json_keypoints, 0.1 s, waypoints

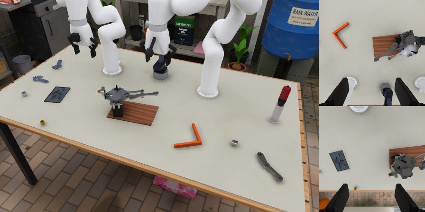R 384 -257 304, 0 0 -100, 0 100 0, 89. L 370 130 334, 0 0 -100, 0 -100 0, 89. Camera 1285 499 881, -72 -28 -64, -37 93 0
{"right": {"points": [384.4, -257.5, 423.8, 384.1, -311.9, 303.7, 384.1, -202.9, 303.8]}, "left": {"points": [369.5, 129.6, 453.9, 369.6, 75.2, 333.8, 369.6, 184.2, 333.9]}}

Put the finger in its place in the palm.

{"right": {"points": [384.4, -257.5, 421.8, 383.5, -291.9, 301.7, 384.7, -222.9, 301.8]}, "left": {"points": [370.6, 132.2, 451.9, 371.3, 97.8, 331.8, 370.1, 166.8, 331.9]}}
